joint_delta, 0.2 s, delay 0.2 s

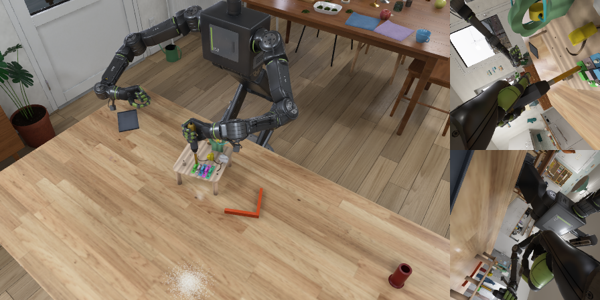R joints 68 42 -86 56 -18 101 -16, 474 -163 902, 16 98 -12, -99 16 -1, 0, tips 17 39 106, 19 51 108, 6 43 70, -10 41 62, -22 40 56. L joints 54 40 -30 73 112 -68 -140, 633 200 1000, 83 -46 -32, 51 86 7, 0, tips 65 -95 79, 21 -30 72, 5 -28 61, -11 -27 54, -27 -33 62. Torso joints 370. Base. Camera 1253 895 1890, -55 -43 -71, -60 80 -2

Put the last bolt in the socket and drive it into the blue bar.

Rt500502499i500500499m500500501r500500500l500500500 L498499501499501501499500t498499500i500500496m500498499r500499498l500499499 B500500500
